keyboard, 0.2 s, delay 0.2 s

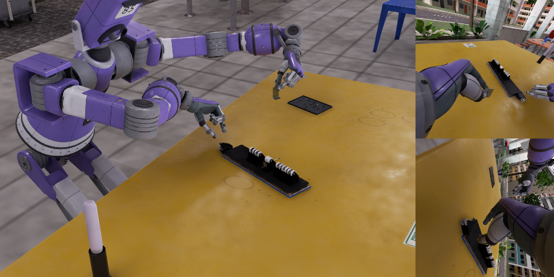R 9 829 1572, 49 73 -48, 71 -2 70, 17, tips 15 24 125, 15 70 125, 6 43 74, -10 40 66. L 224 743 1727, -60 70 -38, -53 0 85, 0, tips 16 -41 123, 17 -53 124, 7 -45 63, -11 -43 56. Base. Camera 905, -2 48 88, 100 3 0

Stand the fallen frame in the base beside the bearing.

R> f2 w1 x1
